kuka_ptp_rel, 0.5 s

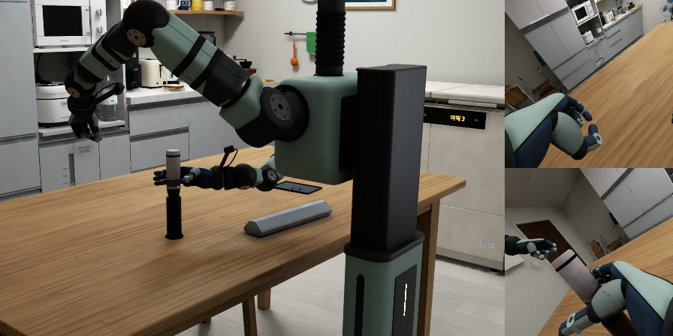R joints 63 26 67 108 -42 22 -36, 448 121 923, 1 100 0, 100 -1 -1, 81, tips 13 -11 103, 18 89 104, 3 90 105, -11 90 102. L joints 149 38 8 97 2 -26 -27, 561 266 1023, -7 -37 -93, -98 19 0, 2, tips 14 -29 90, 15 -50 91, 6 -37 62, -9 -34 55. Torso joints 698. Base. Camera -733 1245 1326, 61 -76 -23, -78 -63 1

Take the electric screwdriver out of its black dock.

R: PTP_REL {A1 -0.50, A2 -4.71, A3 0.82, A4 -3.25, A5 0.26, A6 2.17, A7 0.51}
L: PTP_REL {A1 0.03, A2 -0.03, A3 0.02, A4 0.05, A5 0.03, A6 0.04, A7 0.02}
L: GRIP(2.0)
